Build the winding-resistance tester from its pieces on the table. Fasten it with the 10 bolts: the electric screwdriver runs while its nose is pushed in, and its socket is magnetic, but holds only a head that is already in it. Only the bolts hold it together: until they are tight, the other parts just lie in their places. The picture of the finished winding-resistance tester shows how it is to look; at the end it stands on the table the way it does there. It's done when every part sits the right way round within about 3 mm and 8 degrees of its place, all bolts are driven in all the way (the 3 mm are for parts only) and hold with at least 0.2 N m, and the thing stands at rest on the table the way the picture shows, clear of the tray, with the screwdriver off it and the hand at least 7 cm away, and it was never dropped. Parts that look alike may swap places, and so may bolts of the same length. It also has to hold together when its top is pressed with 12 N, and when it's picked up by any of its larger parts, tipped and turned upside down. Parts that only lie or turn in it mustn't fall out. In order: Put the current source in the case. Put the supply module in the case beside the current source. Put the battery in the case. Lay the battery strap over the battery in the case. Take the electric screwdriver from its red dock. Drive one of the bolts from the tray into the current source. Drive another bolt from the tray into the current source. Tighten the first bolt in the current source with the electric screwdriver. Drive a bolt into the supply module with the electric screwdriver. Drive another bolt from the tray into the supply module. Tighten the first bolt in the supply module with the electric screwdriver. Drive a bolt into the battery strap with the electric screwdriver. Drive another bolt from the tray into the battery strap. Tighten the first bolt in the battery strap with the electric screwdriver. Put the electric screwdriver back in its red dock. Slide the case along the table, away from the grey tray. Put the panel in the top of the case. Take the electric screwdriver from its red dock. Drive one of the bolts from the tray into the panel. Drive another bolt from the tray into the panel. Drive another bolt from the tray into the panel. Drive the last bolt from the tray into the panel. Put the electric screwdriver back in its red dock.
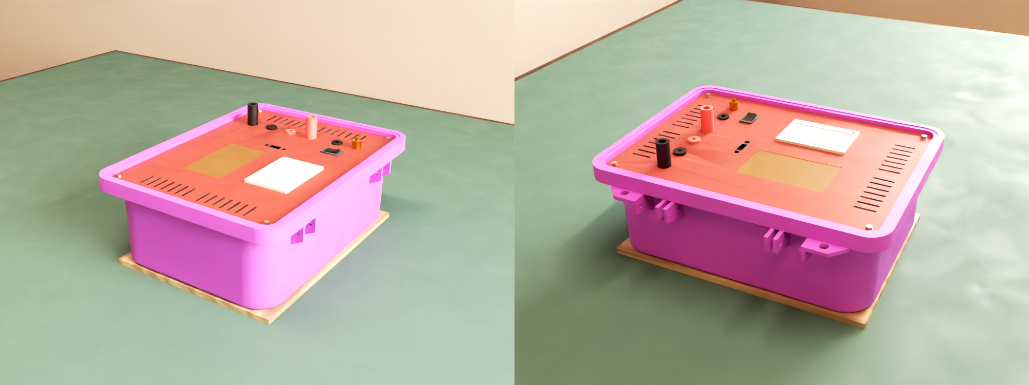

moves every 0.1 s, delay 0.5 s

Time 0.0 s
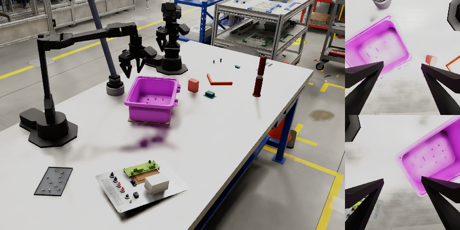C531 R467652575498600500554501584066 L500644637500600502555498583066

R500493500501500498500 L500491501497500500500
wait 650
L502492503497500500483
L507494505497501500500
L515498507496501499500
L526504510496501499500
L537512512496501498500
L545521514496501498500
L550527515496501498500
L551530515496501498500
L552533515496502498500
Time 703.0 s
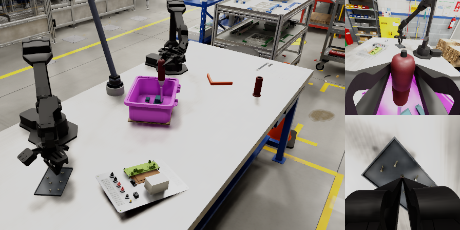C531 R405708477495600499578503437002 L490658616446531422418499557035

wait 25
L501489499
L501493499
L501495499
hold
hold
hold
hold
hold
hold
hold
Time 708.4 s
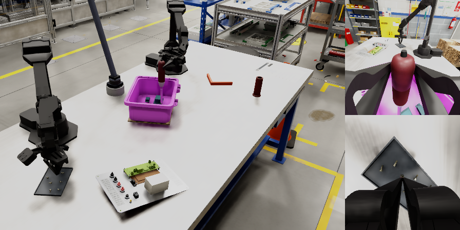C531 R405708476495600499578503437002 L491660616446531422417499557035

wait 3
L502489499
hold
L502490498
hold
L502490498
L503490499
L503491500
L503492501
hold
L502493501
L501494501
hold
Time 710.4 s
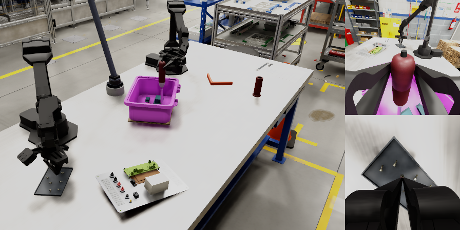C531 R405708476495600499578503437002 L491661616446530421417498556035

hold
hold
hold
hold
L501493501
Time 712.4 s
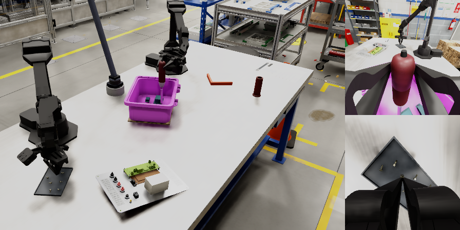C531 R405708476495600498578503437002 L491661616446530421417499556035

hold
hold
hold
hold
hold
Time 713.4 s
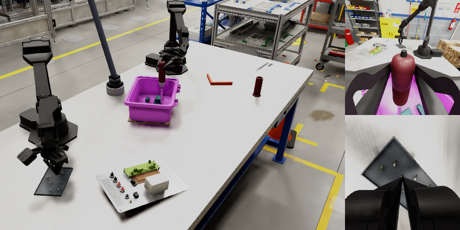C531 R405708476495600498578503437002 L491661616446530421417499556035

hold
hold
hold
hold
hold
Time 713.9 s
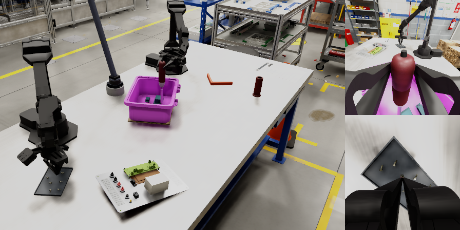C531 R405708476495600498578503437002 L491661616446530421417499556035

L502491503
L502494504
L503496505
L503499506
L503499505
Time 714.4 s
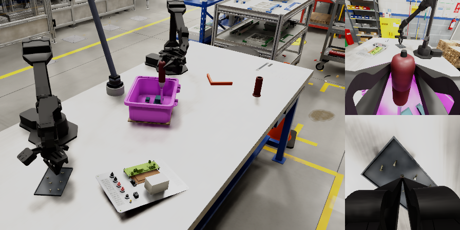C531 R405708476495600498578503437002 L491661616446530421417499556035

L503499504
hold
hold
hold
hold
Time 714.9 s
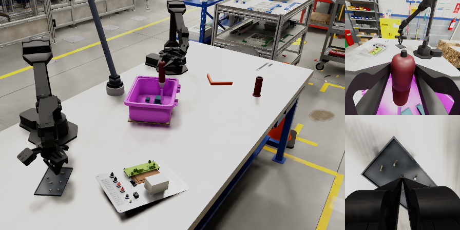C531 R405708476495600498578503437002 L491661617446529421418499557035

hold
hold
hold
hold
hold
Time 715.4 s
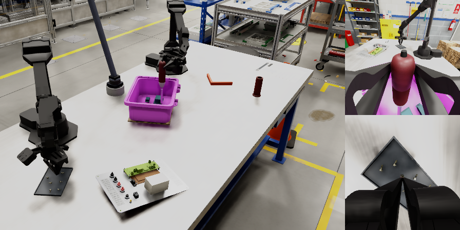C531 R405708476495600498578503437002 L491661617446528421417499556035

hold
hold
hold
hold
hold
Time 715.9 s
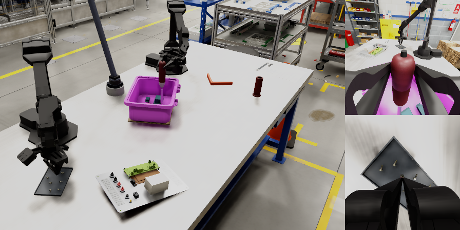C531 R405708476495600498578502437002 L491661617446528421417499556035

hold
hold
hold
hold
hold
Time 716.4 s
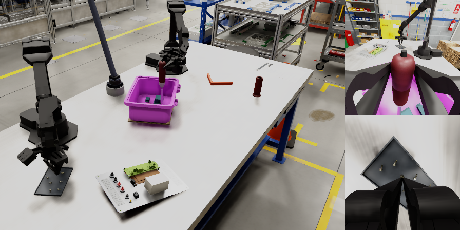C531 R405708476495600498578502437002 L491661617446528421418499557035

hold
hold
hold
hold
hold
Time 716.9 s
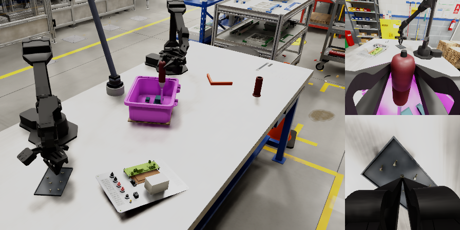C531 R405708476495600498578502437002 L491661617446528421418499557035

hold
hold
hold
hold
hold
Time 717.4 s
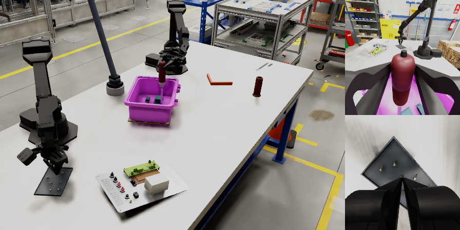C531 R405708476495600498578502437002 L491661617446528421418499557035

hold
hold
hold
hold
L502500503
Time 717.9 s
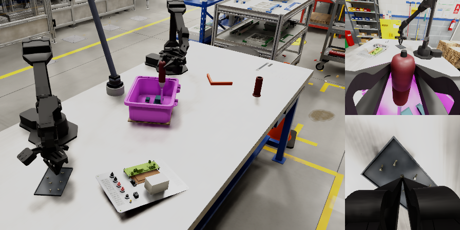C531 R405708476495600498578502437002 L491661617446528421418499557035

L502501503
L501503504
L501503503
L501503503
L500504503
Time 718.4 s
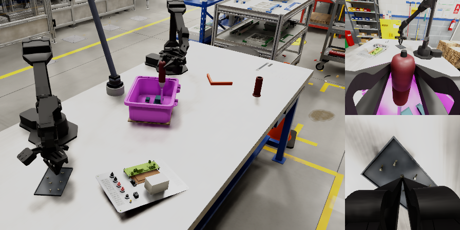C531 R405708476495600498578502437002 L491661617446528421418499557035

hold
L500505502
hold
hold
hold
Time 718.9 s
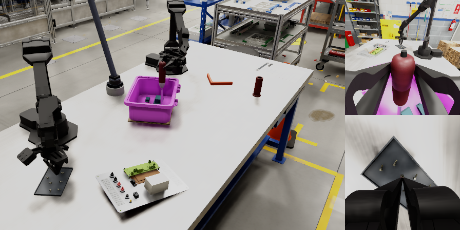C531 R405708476495600498578502437002 L491662617446528421417499556035

hold
hold
hold
hold
hold
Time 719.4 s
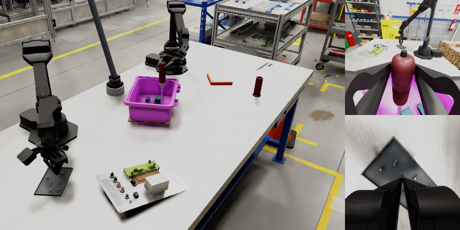C531 R405708476495600498578502437002 L491662618446528420417499556035

hold
hold
hold
hold
hold
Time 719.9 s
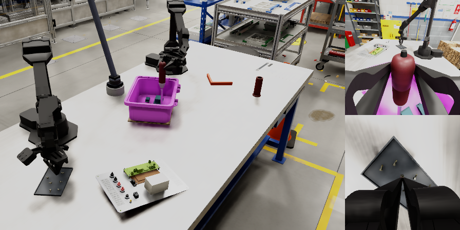C531 R405708476495600498578502437002 L491662618446528420417499556035

hold
hold
hold
hold
hold
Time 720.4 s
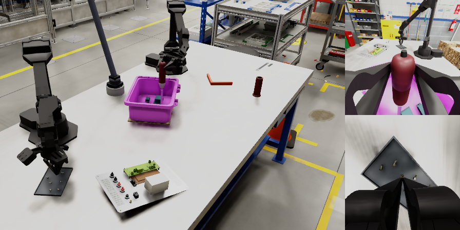C531 R405708476495600498578502437002 L491662618446527420417499556035

hold
hold
hold
hold
hold
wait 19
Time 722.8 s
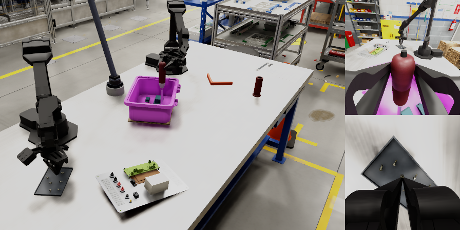C531 R405708476496600498578502437002 L491662618446528420417500556035

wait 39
L500502501
R505493501499500498500 L499489500498500500500
R511493507501499497500 L499473499494500500500
R522493516503499494500 L499466499493500500500
R532492524506498491500 L500464498
R543490533508498488500 L500460498492500501500
R549488540510498486500 L500454498492499501500
R552486545512498485500 L500443498
R553485547513497484500 L501435498
R551484548513497484500 L501426499
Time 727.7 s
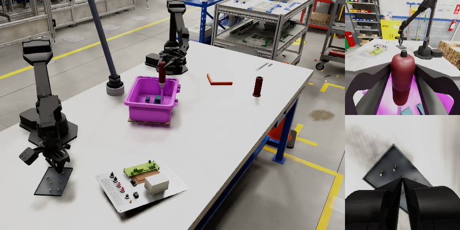C531 R408708479498600501577502437002 L491662618446528421417500556035

R549484549514497485500 L500417499492499499500
R547485552515497486500 L499417494492499500500
R546487555516497487500 L496422486491500501500
R544488557516497487500 L490431474488503503500
R541489558516496488500 L485440462485505505500
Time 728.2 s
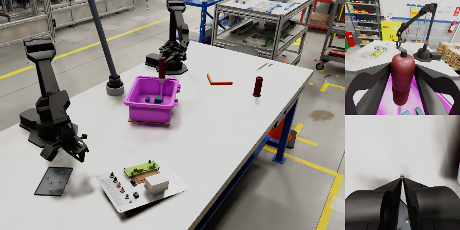C531 R427705494516597517579498438002 L491654617446527420417499555035

R538489559517496489500 L482457449483506507500
R536489560517496490500 L481468441482506510500
R534488562518496491500 L479478437482506511500
R532488563518496492500 L479486438482505512500
R529488565518496493500 L479492443483504512500
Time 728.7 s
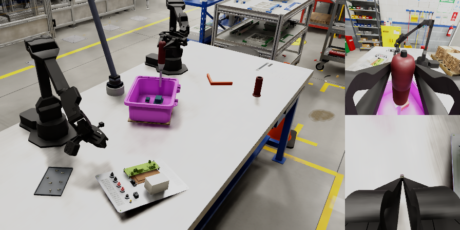C531 R445701513532587536580495440002 L491633612446522419417500555035

R527488566518496493500 L480496450485503511500
R525486563517496494500 L484495462487503510500
R525482557515496494500 L488491474489502507500
R521479546512497495500 L492484486
R518477535509498495500
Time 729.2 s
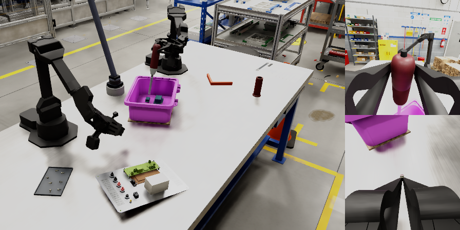C531 R459698535540572556583498444002 L484631588439501421421501561035

R514478522 L497473500493501503500
R511481512
L498469504
L499466506494500501500
L500465507
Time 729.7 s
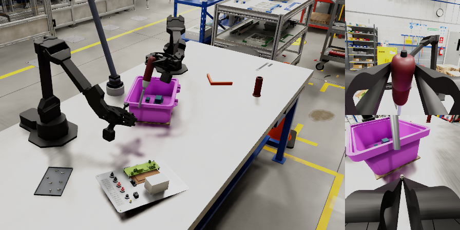C531 R468693557541557571586503449002 L479639575438490422422498562035

hold
hold
hold
hold
hold
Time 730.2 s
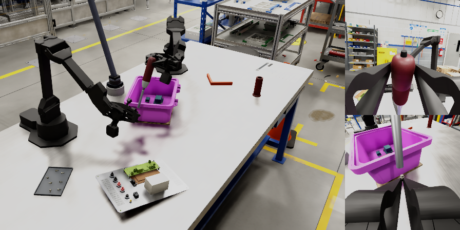C531 R470691561541554573586505449002 L479639574438489422422498562035

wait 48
R504489501
R504487501 L499468506
R504485502 L499472505
R504483503 L499475505495500501500
R504483504 L498478504496501501500
R504484504 L498479504
hold
hold
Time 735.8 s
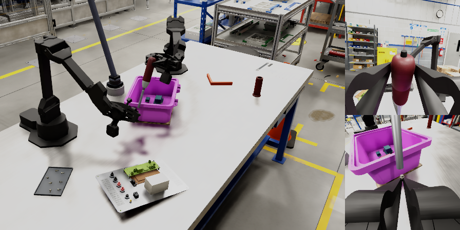C531 R470690561541554573586505448002 L479639574438489422422498562035

hold
R505489501
hold
hold
hold
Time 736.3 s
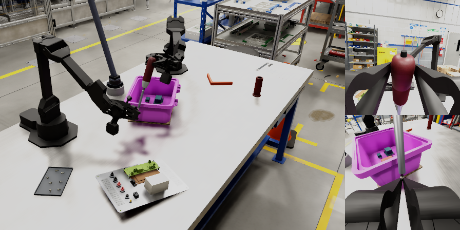C531 R470689562541554573585505448002 L479639574438489422422498563035

R504490501
R503492502
R503494502
hold
hold
L499478504
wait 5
R501494502
R501493503
R501492503
R501490503
R501487503
R502484503
R503481502
R505478502
R507475502
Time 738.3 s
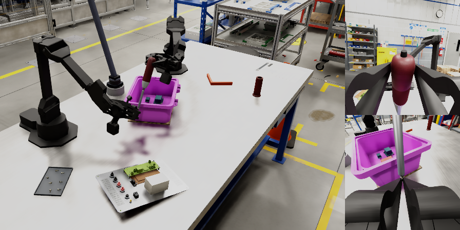C531 R471688562542554573586504448002 L479639574438489422422498563035

R508472502
R509471503
hold
hold
R508476504
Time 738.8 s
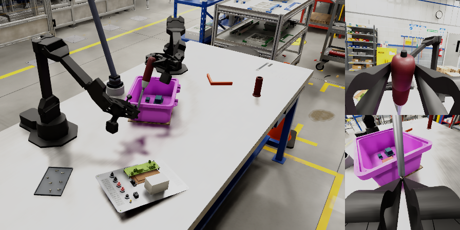C531 R470687562540555573585506448002 L479639574438488423422497563035

hold
hold
hold
hold
hold
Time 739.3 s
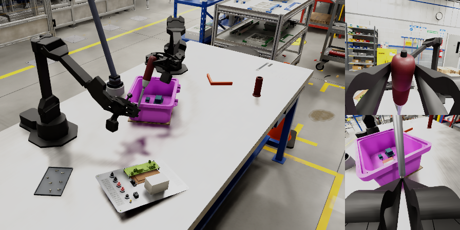C531 R470686562540556573585507448002 L480638574438487422422497563035

hold
hold
hold
hold
hold
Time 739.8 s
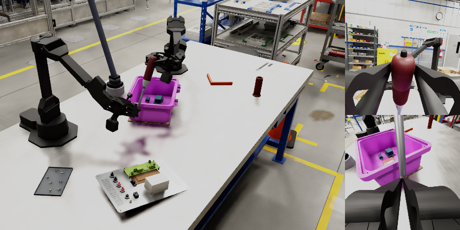C531 R470685562540556573585507448002 L480638574438487422422497563035

hold
hold
hold
hold
hold
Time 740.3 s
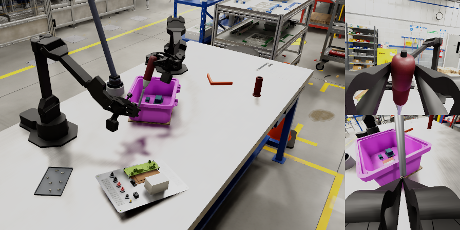C531 R470685562540556573585507448002 L480638574438487422422497563035

hold
hold
hold
R508479504
R508481505
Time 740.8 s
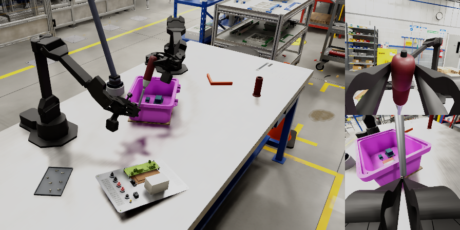C531 R470685562540556573585506448002 L480638574438487422422497562035

R508482506
R508483506
R508485507
R508486507
hold
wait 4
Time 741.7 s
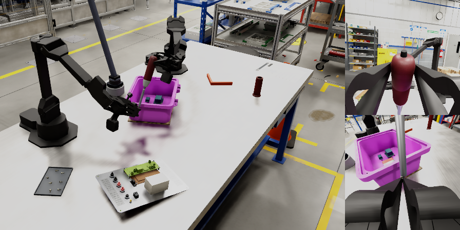C531 R471685562540556573585506448002 L480638574438487422422497562035

hold
hold
hold
hold
hold
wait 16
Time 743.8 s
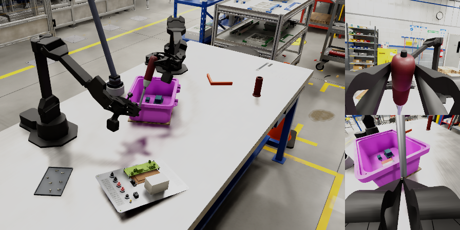C531 R471685562541555572585505448002 L481638574439487422422497562035

hold
hold
hold
hold
hold
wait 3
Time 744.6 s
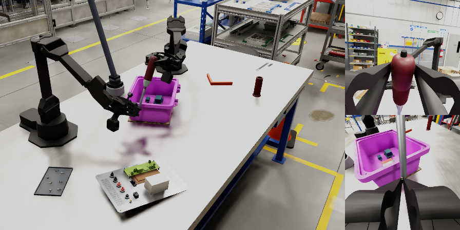C531 R471685562541555572585505448001 L481638574439487422422497562035

hold
hold
hold
hold
hold
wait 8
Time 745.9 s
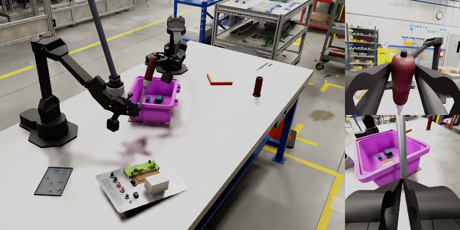C531 R471685562541555572585505448001 L481637574439487422422497562035

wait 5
R505488506
R504492505
R504496503
R503501502
R502505501
R500508498
R499509496
R499506496
